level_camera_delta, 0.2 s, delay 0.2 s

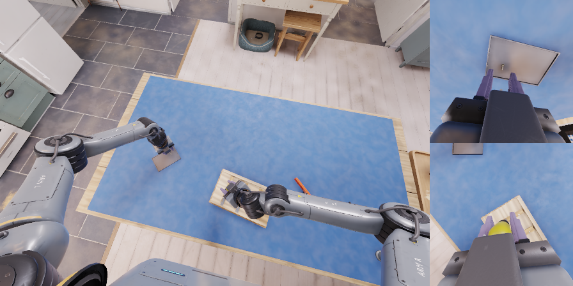R 55 753 79, -35 86 36, 70 -1 71, 37. L -271 893 302, -2 100 3, -82 0 -58, 36. Base. Camera 931, 0 93 36, 100 0 0

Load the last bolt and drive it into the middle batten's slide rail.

R501504499500500499463 L500500500
